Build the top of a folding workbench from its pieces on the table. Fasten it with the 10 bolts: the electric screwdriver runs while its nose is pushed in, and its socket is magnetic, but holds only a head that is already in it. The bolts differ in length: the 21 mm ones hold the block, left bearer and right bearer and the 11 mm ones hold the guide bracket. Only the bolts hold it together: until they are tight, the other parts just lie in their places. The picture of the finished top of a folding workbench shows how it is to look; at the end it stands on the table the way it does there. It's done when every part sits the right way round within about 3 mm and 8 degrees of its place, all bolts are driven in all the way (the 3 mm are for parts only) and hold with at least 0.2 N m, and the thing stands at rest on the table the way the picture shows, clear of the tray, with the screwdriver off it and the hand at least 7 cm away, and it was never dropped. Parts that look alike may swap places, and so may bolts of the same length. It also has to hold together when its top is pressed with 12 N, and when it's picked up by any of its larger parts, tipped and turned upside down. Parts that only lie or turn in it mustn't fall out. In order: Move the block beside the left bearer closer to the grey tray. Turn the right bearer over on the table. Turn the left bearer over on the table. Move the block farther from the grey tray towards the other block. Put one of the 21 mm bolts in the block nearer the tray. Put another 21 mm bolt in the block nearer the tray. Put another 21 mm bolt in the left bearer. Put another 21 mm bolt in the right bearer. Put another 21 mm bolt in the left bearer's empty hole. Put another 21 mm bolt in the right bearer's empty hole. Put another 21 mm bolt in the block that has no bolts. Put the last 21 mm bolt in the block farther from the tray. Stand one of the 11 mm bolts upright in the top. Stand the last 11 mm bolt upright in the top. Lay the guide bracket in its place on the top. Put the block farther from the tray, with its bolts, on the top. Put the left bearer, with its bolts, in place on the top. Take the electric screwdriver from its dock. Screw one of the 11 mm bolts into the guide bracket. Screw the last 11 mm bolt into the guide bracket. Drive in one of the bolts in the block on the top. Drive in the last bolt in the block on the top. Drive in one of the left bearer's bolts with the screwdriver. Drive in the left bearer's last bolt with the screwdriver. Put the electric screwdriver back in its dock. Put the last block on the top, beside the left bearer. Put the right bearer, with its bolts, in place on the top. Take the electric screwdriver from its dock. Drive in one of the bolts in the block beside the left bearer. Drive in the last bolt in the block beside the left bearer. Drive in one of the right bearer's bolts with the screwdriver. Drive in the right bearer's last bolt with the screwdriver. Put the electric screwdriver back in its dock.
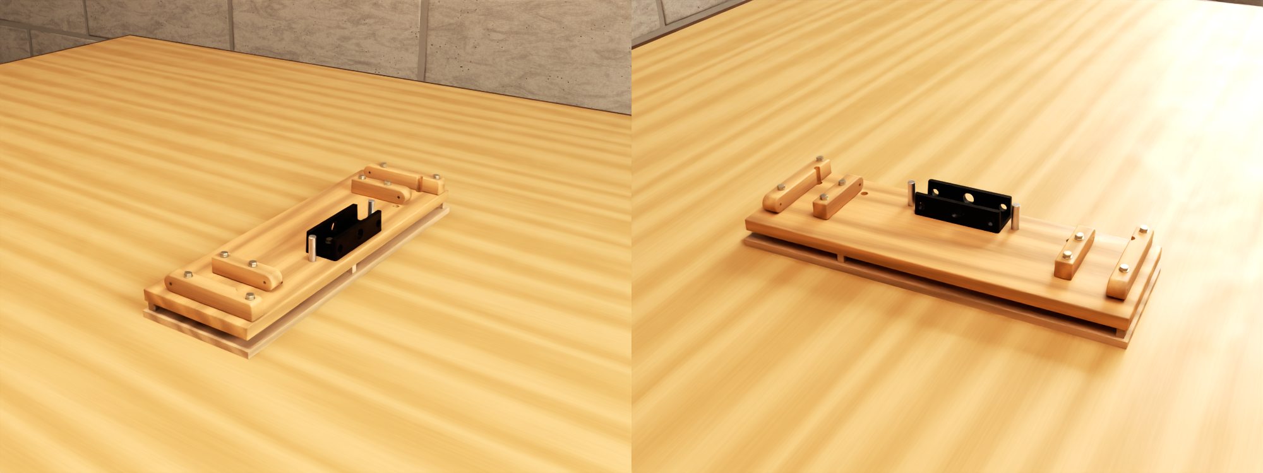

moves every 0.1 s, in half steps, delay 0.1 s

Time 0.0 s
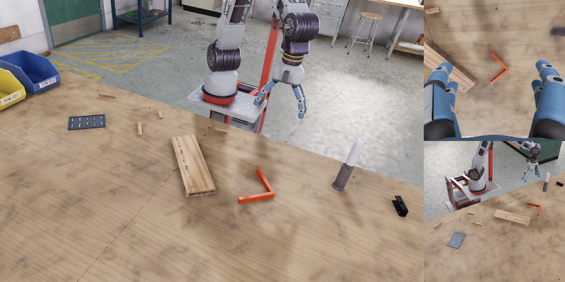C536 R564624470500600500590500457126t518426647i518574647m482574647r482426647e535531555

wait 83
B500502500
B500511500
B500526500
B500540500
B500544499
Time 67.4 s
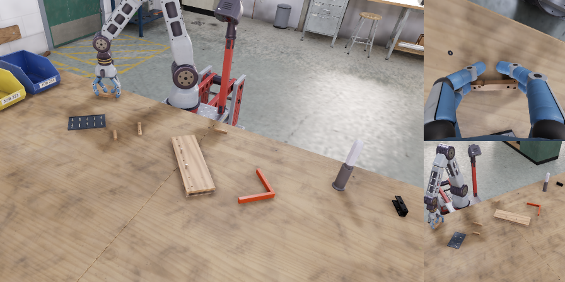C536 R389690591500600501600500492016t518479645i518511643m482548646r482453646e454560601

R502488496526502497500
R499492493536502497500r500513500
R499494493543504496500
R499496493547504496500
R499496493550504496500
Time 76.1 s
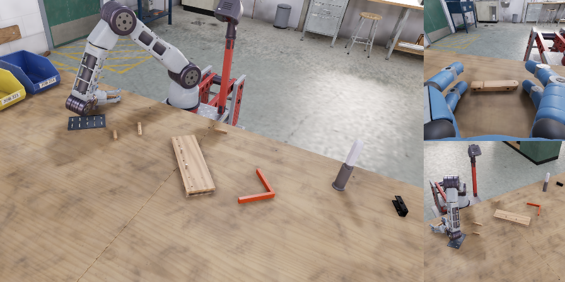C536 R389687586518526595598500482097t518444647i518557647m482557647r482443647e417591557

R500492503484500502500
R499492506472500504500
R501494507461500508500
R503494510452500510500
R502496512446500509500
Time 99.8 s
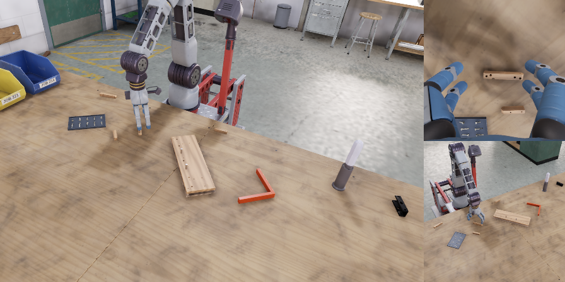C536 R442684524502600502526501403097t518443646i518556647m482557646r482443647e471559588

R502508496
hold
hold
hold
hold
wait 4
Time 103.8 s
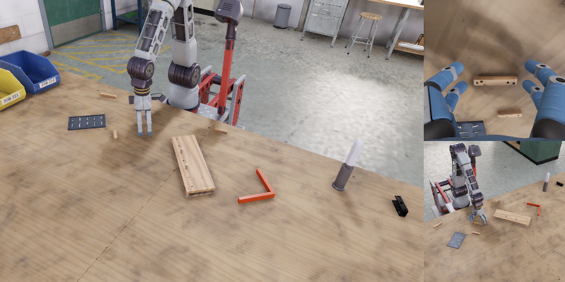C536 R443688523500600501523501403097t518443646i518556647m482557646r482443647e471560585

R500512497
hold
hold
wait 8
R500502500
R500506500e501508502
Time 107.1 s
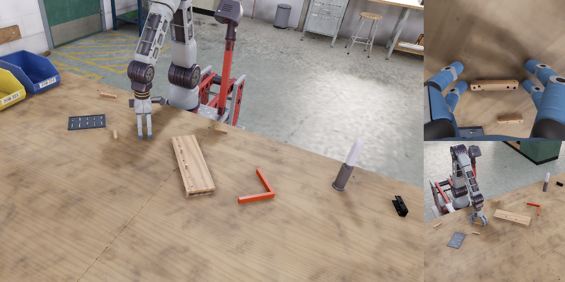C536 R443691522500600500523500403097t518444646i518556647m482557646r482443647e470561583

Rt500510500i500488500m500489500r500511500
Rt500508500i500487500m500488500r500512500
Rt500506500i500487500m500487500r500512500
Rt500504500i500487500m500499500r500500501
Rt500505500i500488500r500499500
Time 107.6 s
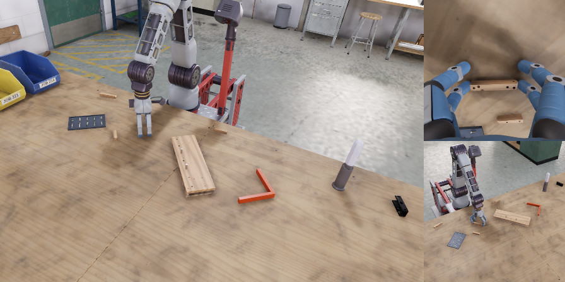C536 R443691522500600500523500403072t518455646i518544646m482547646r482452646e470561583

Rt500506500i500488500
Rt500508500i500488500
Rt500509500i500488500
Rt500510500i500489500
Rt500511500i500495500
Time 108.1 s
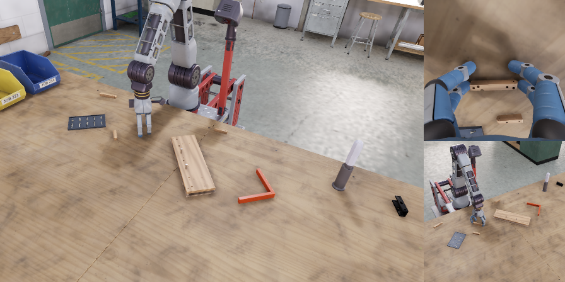C536 R443691522501600500523500403047t518465647i518528646m482548646r482450646e470561583

Rt500511500i500496500
Rt500500499i500497499m500493500r500506500
Rt500500499i500491498m500487500r500512500
Rt500500498i500491497m500486500r500513500
Rt500505499i500490498m500484500r500515500
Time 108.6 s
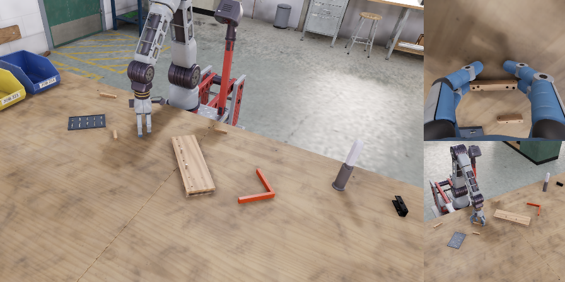C536 R443691522500600500523500403030t518474646i518520646m482547646r482451646e470561583

hold
hold
Ri500499500
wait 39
R501502502
R501500502
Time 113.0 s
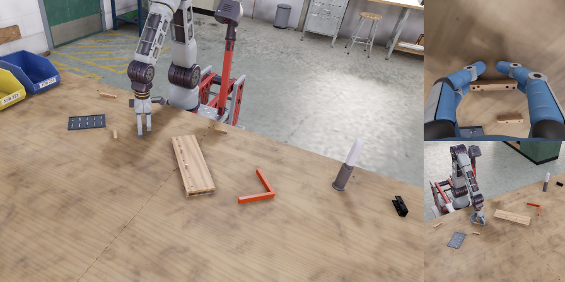C536 R443691522500600500523500403016t518479645i518511644m482546646r482452646e470561583

R501496502503500498500
R500492500502502493500
R497488500503504488500m500485499
R495488497505508478500
R492490496507510467500
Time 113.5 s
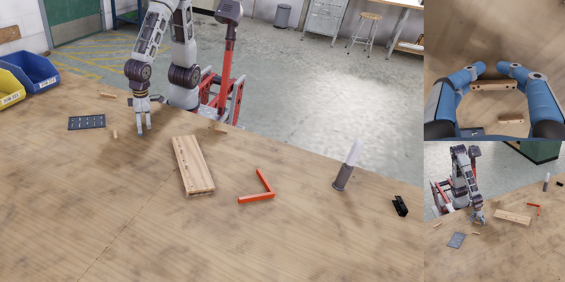C536 R443689523507600502521501402016t518479645i518511644m482546647r482452647e469561583

R492492496508514458500
R490494497508516453500
R490496497507516451500
R489496499504514451500
R489498499501514450500
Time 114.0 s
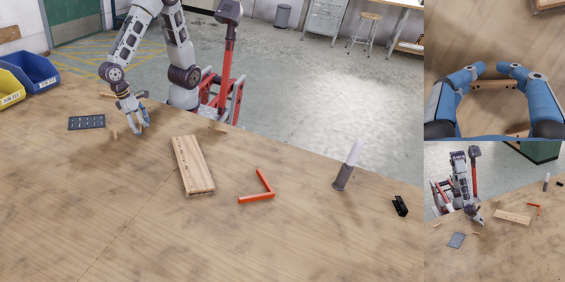C536 R442687522546589504508501400016t518479645i518511644m482546647r482452647e457565575

R489500499501516450500
R489500499501516450500
R489498499499516450500
R489500499499516450500
R489502499497514451500
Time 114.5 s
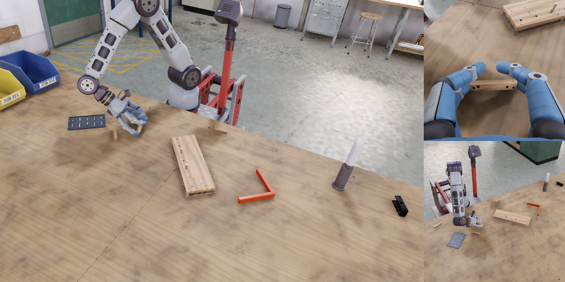C536 R440685521580560495494500400016t518479645i518511644m482546647r482452647e438575566

R488506502496514453500
R490508503495512458500
R494508502496510470500
R498508501497506480500
R500506500498504488500
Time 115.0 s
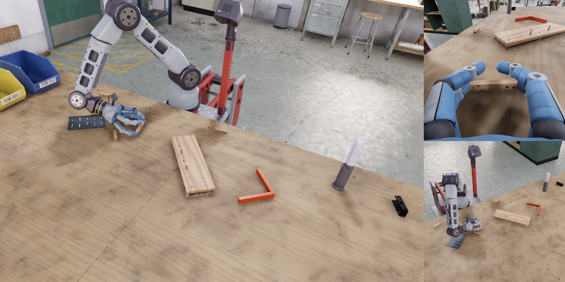C536 R438686521595528484483500401016t518479645i518511644m482546647r482452647e421588562

R500506500
hold
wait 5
R500502500
R500504500
R500504500
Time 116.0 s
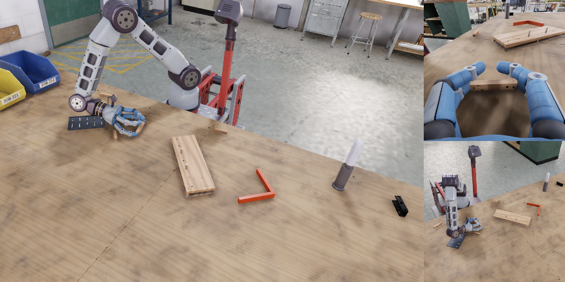C536 R438687521595525483482500402016t518479645i518511644m482546647r482452647e418590561

R500504500
R500504500
R500504500
hold
hold
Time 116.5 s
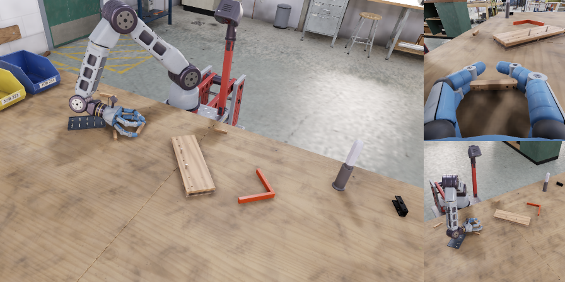C536 R438688521595525483482500402016t518479645i518511644m482546647r482452647e418591560

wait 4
Rt500498501i500503501m500487500r500513500
Rt500486502i500518504m500495500r500505500
Rt500471502i500537504m500506500r500496500
Rt500468501i500541502m500510500r500492500
Rm500511500r500491500
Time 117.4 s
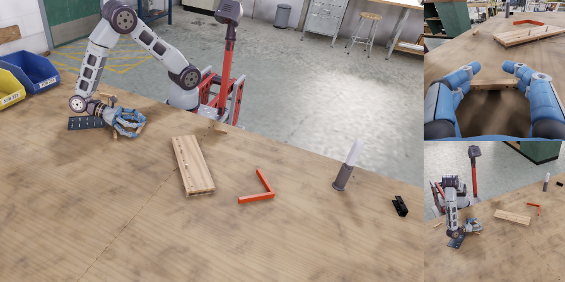C536 R438688521595525483482500402044t518466647i518526647m482547647r482451647e418591560

Ri500516498r500494500
Rm500503500r500498500
hold
Rm500499500
hold
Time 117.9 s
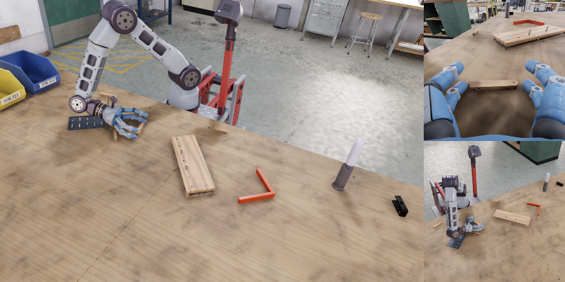C536 R438688521595525483482500402097t518444647i518557647m482557647r482443647e418591560

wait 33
R500498500
R498496501500500503500
R501494502502500512500
R506492501503500520500
R510492500505500532500
R510494500508500542500
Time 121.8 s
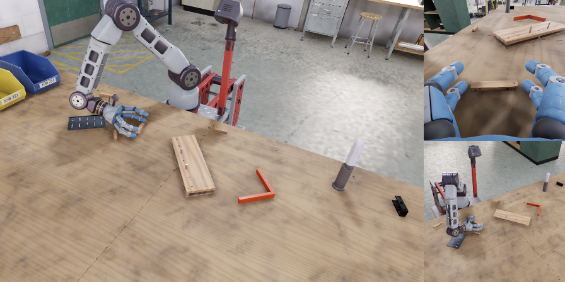C536 R439687521593532483482500402097t518444647i518557647m482557647r482443647e421587562

R512492498509500549500
R512494498509500554500
R512498498509500557500
R512502498509500557500
R512502498511500555500
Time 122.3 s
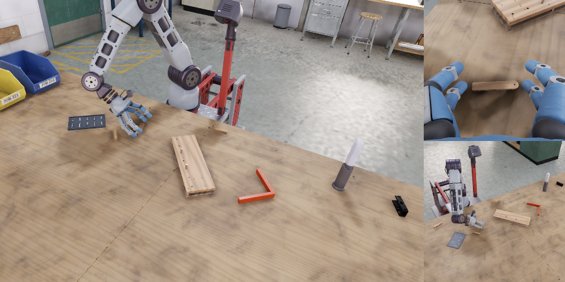C536 R441687521566574488482500402097t518444647i518557647m482556647r482443647e447569573

R512502498511500555500
R512502498509500557500
R512504498508500555500
R512504498509500549500
R509504498508500545500
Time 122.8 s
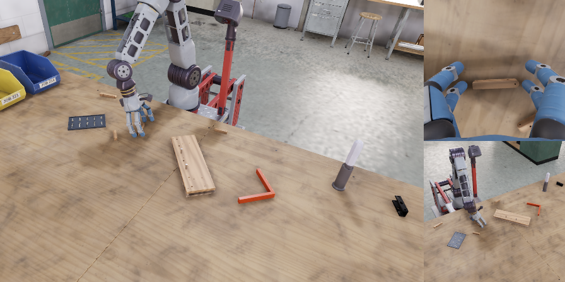C536 R443689521523597496482500402097t518444647i518557647m482556647r482443647e466562582

R507504499505500535500
R504502499503500523500
R501502502502500512500
R500500500501500504500
hold
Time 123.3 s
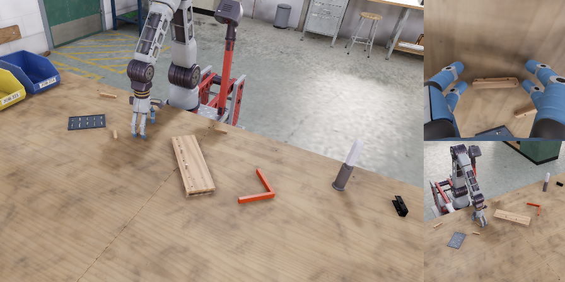C536 R443690521501600500482500402097t518444647i518557647m482556647r482443647e470561584

hold
hold
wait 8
R500500500500498500500
R500502500500496500500
R499502498500496500500
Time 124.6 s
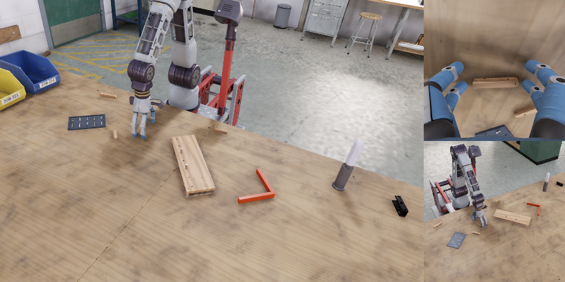C536 R443690521500600500483500402097t518444647i518557647m482556647r482443647e470561583

R499502498500496500500
hold
hold
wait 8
R500502500e502508503
R500506500
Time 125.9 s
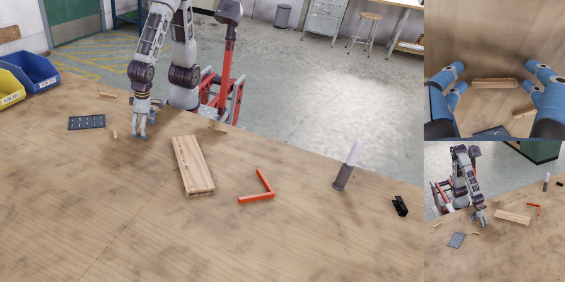C536 R443690521500600500485500401097t518444647i518557647m482556647r482443647e470561583

R500506500
hold
R500502500
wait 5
R500502500e501506502
hold
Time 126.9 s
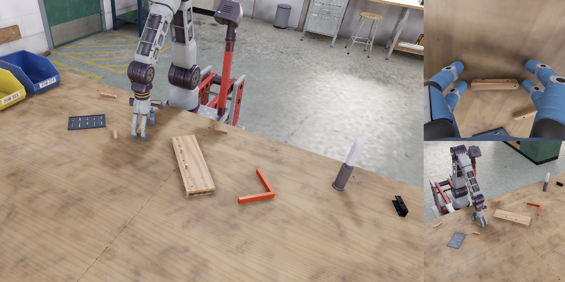C536 R443691521500600500485500401097t518444647i518557647m482556647r482443647e470563583

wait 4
Rr500501500
Rm500500499
hold
Rt500502500i500498500m500498500r500502500
Rt500505500i500494500m500495500r500505500
Rt500508500i500491500m500492501r500509500
Rt500510499i500488500m500489500r500511500
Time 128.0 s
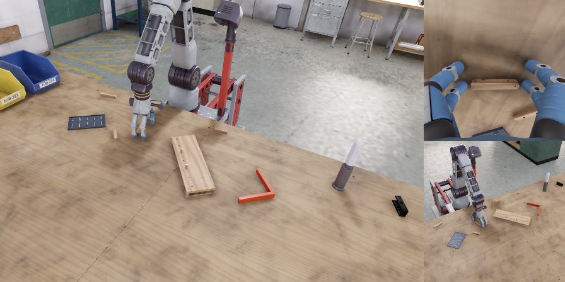C536 R443691521500600500485500401094t518446647i518556646m482555646r482444646e470563584

R500502500i500487500m500488500r500513500
Rt500506500i500487500m500487500r500512500
Rt500504500i500488500m500500501r500501500
Rt500505500i500488500m500501500
Rt500506500i500488500
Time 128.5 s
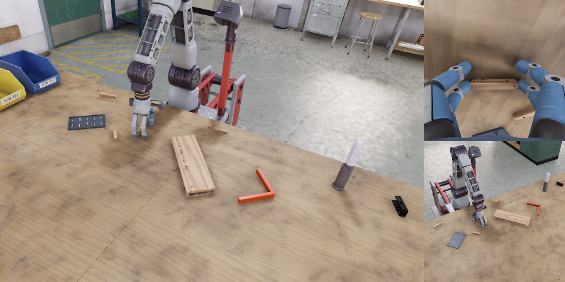C536 R443691521500600500485500401067t518457646i518540646m482547646r482452646e470563584

Rt500508500i500488500r500501500
Rt500509500i500488500
Rt500510500i500490500
Rt500511500i500496500
Rt500505500i500500501m500498500r500502500
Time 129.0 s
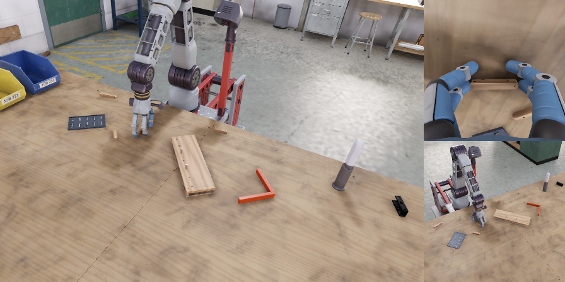C536 R443691521500600500485500401040t518469646i518525646m482549646r482451646e470563584

Rt500500499i500496499m500492501r500508501
Rt500501499i500490497m500487500r500514500
Rt500502499m500487500
Rt500505499i500491498m500485499r500515499
hold
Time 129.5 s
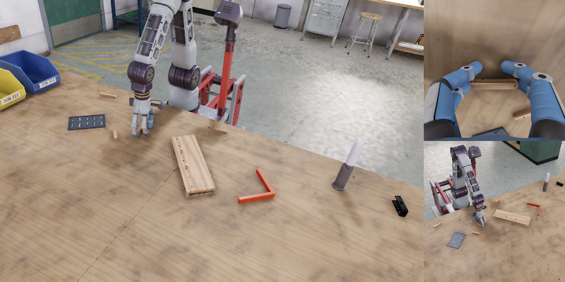C536 R443691521500600500485500401026t518475645i518516644m482548647r482453647e470563584

hold
Ri500499500
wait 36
R500502500
R502500499
R502496499500500497500
R499492498501500494500
R497488500498500488500
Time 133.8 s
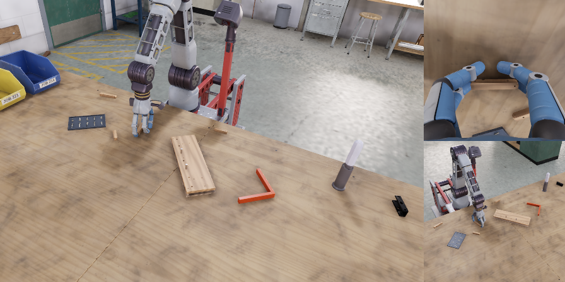C536 R443690521501600500485500401018t518478645i518512643m482547646r482453646e470563584

R497488502497500477500
R494490502495502465500
R491494502495502458500
R488494502494500454500
R488496502491500451500
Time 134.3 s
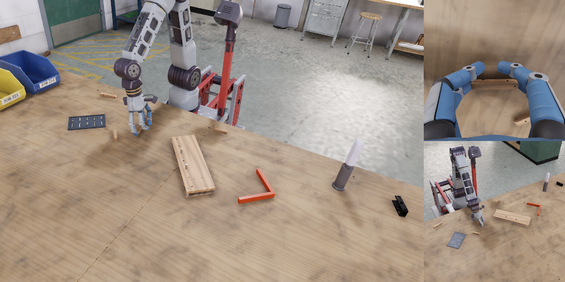C536 R443688521524597497484501401018t518478645i518512643m482547646r482453646e465564582

R490498500493502449500
R490498500491502451500
R490498500491500451500
R488498502491500451500
R488500502493502449500
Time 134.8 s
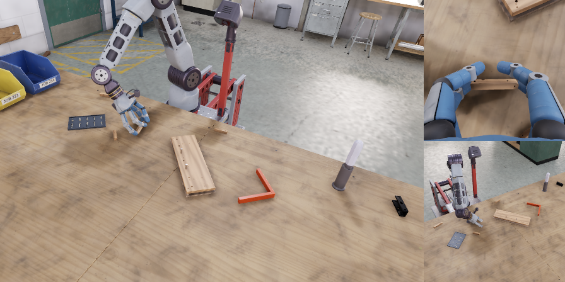C536 R441686521563577489484500401018t518478645i518512643m482547646r482453646e448570574

R488502502493502449500
R488504502493500452500
R490506500492500455500
R493506501493502459500
R496508501495502468500
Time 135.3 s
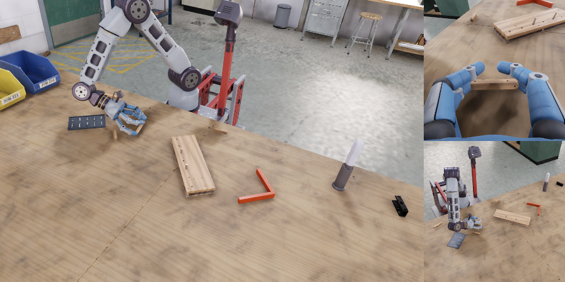C536 R439685521590542484483500401018t518478645i518512643m482547646r482453646e427583565

R498506501497500480500
R500506503
R501504502499500496500
hold
hold
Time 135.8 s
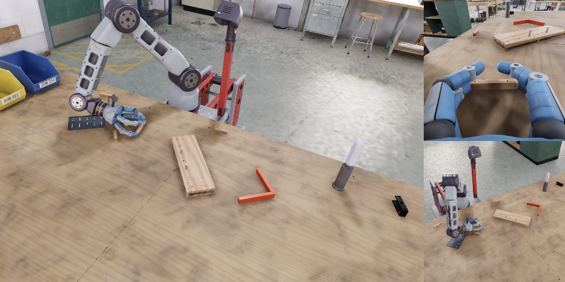C536 R439686521595525483482500402018t518478645i518512643m482547646r482453646e420590562

hold
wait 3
R500502500
hold
R500504500
R500504500
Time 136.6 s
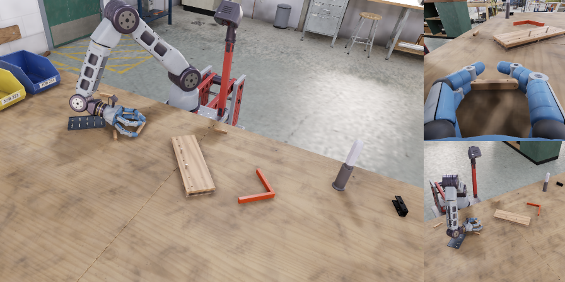C536 R439687521595525483482500402018t518478645i518512643m482547646r482453646e419591561

R498504501
R498504501
hold
hold
hold
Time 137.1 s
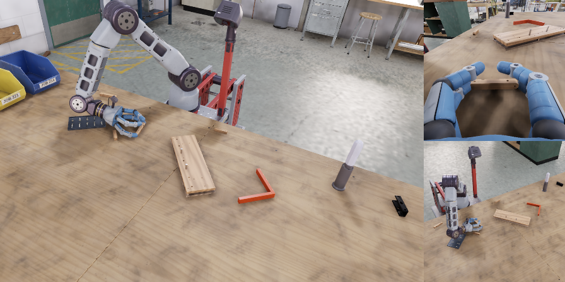C536 R439688521595525483482500402018t518478645i518512643m482547646r482453646e419591561

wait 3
Rt500499501i500502501m500487500r500513500
Rt500489502i500514503m500493500r500507500
Rt500474503i500533505m500503501r500496501
Rt500468501i500541502m500509500r500491500
Ri500532500m500510500r500490500
hold
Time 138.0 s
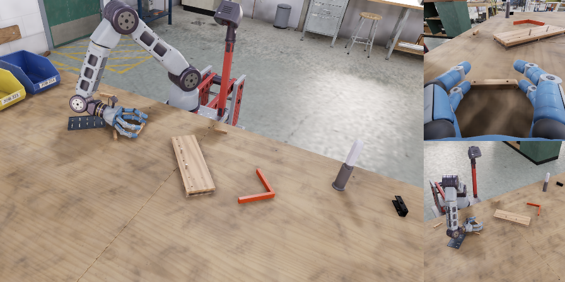C536 R439688521595525483482500402079t518450648i518545648m482552647r482448647e419591561

Rm500503500r500497500
hold
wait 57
R500494500
R500486500
R501470502
